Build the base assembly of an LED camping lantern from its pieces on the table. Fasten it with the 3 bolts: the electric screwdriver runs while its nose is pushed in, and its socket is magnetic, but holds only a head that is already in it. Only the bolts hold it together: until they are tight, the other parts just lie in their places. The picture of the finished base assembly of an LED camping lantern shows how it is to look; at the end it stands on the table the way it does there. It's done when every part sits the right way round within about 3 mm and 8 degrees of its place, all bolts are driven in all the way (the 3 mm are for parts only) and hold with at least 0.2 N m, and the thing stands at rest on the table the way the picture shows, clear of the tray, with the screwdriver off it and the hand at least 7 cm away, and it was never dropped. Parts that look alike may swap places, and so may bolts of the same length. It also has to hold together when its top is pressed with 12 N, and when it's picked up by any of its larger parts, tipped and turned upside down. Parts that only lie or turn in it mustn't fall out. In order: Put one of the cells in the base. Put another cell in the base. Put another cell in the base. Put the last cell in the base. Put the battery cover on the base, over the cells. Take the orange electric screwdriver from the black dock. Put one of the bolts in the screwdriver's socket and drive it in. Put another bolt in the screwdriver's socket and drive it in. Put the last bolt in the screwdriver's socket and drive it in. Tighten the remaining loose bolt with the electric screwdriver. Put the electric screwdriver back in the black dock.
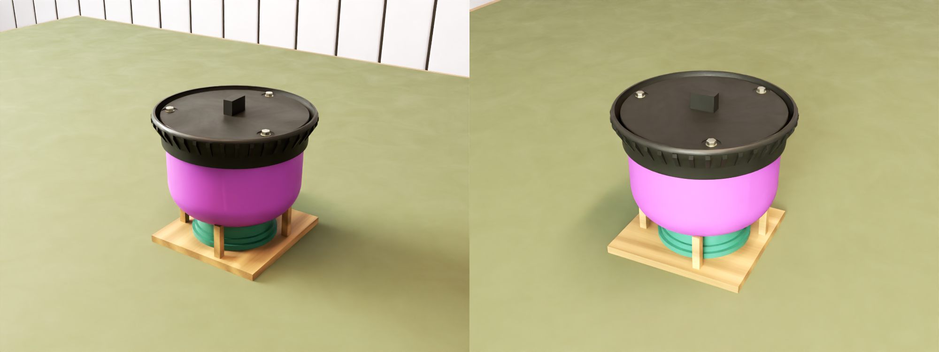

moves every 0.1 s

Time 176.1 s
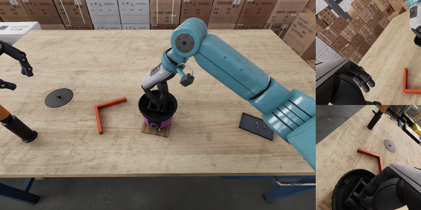C550 R503597329521598495405521522000t515544624i523550625m507551624e573569293 L416564320508598518458520411030t515476624i524431625m507431625e366537229 E500550

hold
hold
R500499500
R500497500
R500493500
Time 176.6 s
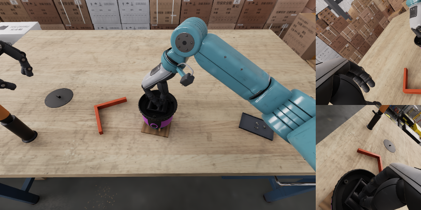C550 R503596329521598495405521522000t515544624i523550625m507551624e573568293 L416564320508598518458520411030t515476624i524431625m507431625e366537229 E500550

R500488500t501504498i500499499m499500500
R500484500t500498500i500504500m500502501
R500482500t500489501i501511501m500510501
R500483500t500494501i500505500m500504501
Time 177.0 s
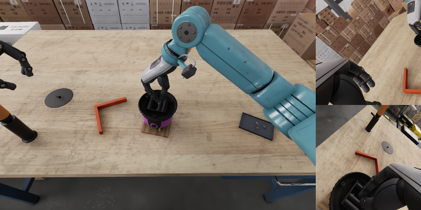C550 R503590329521598495405521522000t515540624i524554625m506555625e573565295 L416564320508598518458520411030t515476624i524431625m507431625e366537229 E500550

R500486500t500491501i500508500m500508501
R500490500t500489500i500510500m500510500
R500495500t500489500i500511500m500511500
hold
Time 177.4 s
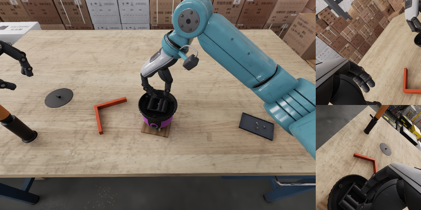C550 R503586329521598495405521522023t515528625i524566626m506566625e572563295 L416564320508598518458520411030t515476624i524431625m507431625e366537229 E500550

Rm500503500
hold
hold
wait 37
B493500500
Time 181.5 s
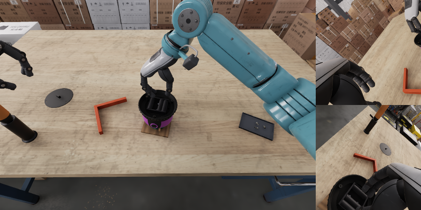C550 R503586329521598495405521522029t515525624i524569625m506569625e572563295 L416564320508598518458520411030t515476624i524431625m507431625e366537229 E500550

B481500500
B473501500
B475501499
B487500499
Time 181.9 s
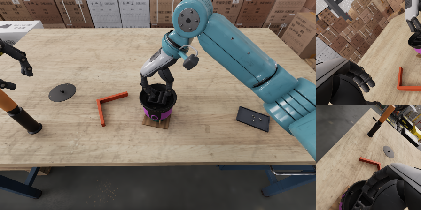C550 R505586330521598496405521523029t515525624i524569625m506569625e574563297 L418564321508598518458520412030t515476624i524431625m507431625e367538232 E500550

hold
hold
hold
hold
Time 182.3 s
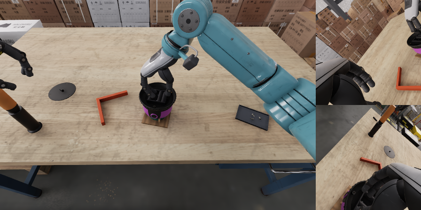C550 R505586331521598495405521523029t515525624i524569625m506569625e574563297 L418564322508598518458520412030t515476624i524431625m507431625e367538232 E500550

hold
hold
hold
hold
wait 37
